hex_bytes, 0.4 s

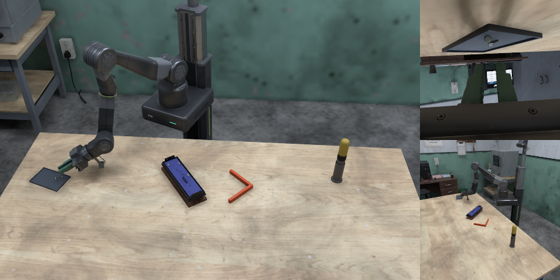R -653 1293 1382, -86 45 -24, 27 0 -96, 14. Base. Camera 1344, -1 64 77, 100 2 0

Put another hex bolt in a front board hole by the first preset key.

8C17F787C7EA8097E0DE9800800800
